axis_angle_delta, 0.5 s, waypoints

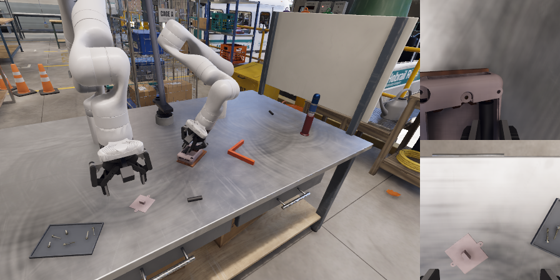R 580 -331 142, 0 0 -100, 0 -100 0, 85. L 367 -36 57, -39 -26 -88, -74 -48 47, 18. Camera 1053 -381 554, -71 47 -52, 52 85 6

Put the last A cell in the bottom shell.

right position: 0.0 0.0 0.0
left position: 0.9 0.7 2.3
